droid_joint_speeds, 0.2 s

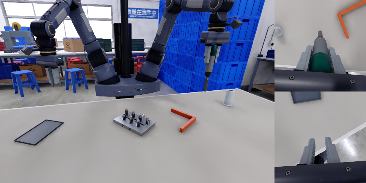R joints 2 3 -24 111 -20 59 13, 332 -399 174, 0 -1 -100, -50 -87 1, 20. L joints -22 23 -35 77 -7 80 -9, 490 311 271, 0 0 -100, 0 -100 0, 31. Torso joints 450. Base. Camera 1046 -164 369, -91 22 -36, 23 97 0

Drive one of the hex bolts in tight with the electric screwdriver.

[0.00, 0.00, 0.00, 0.00, 0.00, 0.00, 0.00, 0.82, -0.25, 0.17, 0.24, 0.01, -0.03, -0.04, -0.03, 1.00, 0.000, 0.000, 0.000, 0.00]
